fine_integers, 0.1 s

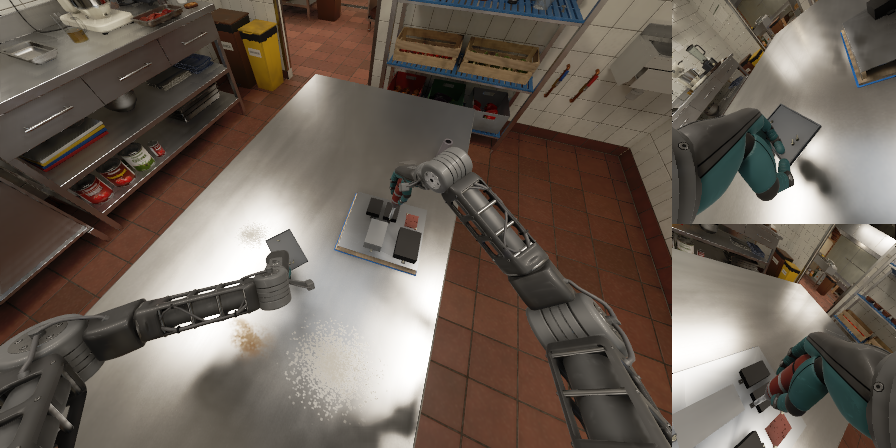R 659 -188 942, -3 1 -100, 98 20 -3, 27, tips 15 24 124, 23 65 125, 6 67 125, -10 44 56. L 470 160 792, 0 7 -100, -98 -21 -2, 2, tips 17 -34 107, 18 -59 108, 7 -43 74, -10 -40 66. Base. Head 0 58. Camera 228 0 1477, 52 0 -85, 0 -100 0
65897,-18843,94237,-19657,-24107,153,2687,1542,2414,12407,2349,6546,12503,586,6657,12522,-1019,4360,5587,47045,16028,79192,-24042,19316,693,193,1715,-3442,10656,1811,-5944,10809,654,-4325,7420,-991,-4030,6586,0,0,0,13,10191

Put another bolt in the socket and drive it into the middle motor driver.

65952,-18853,94337,-19658,-24107,144,1189,1758,5422,11396,2120,5142,12092,632,5243,12009,-1015,4359,5581,47838,15908,79266,-25581,17312,563,136,1708,-3451,10655,1791,-5951,10800,650,-4336,7443,-989,-4029,6623,0,0,0,12,10201
